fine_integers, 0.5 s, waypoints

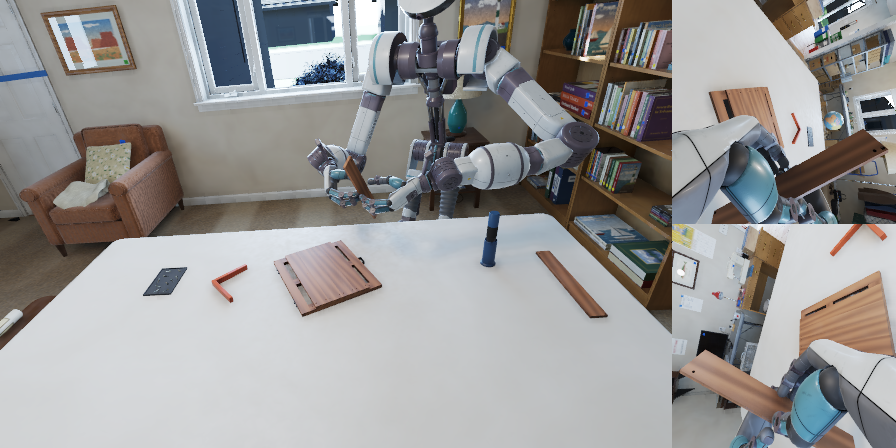R 671 -23 243, 2 100 0, 82 -2 -57, 24, tips 22 38 152, 30 81 153, 6 85 154. L 672 21 243, -1 -100 0, -82 1 58, 46, tips 21 -24 153, 29 -91 155, 6 -91 154. Base. Camera 1666 563 760, -72 -50 -49, -53 85 -9
67142,-2281,24272,-14488,-7342,-7701,2435,2163,3824,15161,2982,8052,15337,602,8547,15377,67240,2068,24346,14349,-7478,7403,4650,2143,-2418,15308,2943,-9070,15500,594,-9145,15443,0,0,0

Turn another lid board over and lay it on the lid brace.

67150,-2272,24315,-14462,-7357,-7699,958,2411,6203,14267,2967,6562,14837,612,7634,15067,67260,4615,24341,14350,-7485,7405,4635,2127,-2458,15302,2941,-9128,15513,599,-9156,15451,0,0,0
